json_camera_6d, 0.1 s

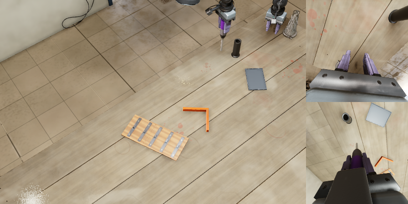R 350 -367 1779, 8 58 81, 48 69 -54, 34. L 655 -397 1978, 7 58 81, -83 -41 37, 40. Base. Camera 1563, -7 -58 -81
{"right": {"position": [0.350, -0.367, 1.779], "rotation": [0.875, -0.431, 0.221, 0.478, 0.694, -0.539], "gripper": 0.034}, "left": {"position": [0.655, -0.397, 1.978], "rotation": [-0.548, 0.702, -0.455, -0.833, -0.412, 0.368], "gripper": 0.040}, "base": [0.000, 0.000, 0.000]}

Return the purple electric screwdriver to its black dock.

{"right": {"position": [0.386, -0.398, 1.789], "rotation": [0.879, -0.425, 0.216, 0.470, 0.697, -0.541], "gripper": 0.000}, "left": {"position": [0.656, -0.398, 1.978], "rotation": [-0.548, 0.703, -0.454, -0.834, -0.412, 0.368], "gripper": 0.040}, "base": [0.000, 0.000, 0.000]}
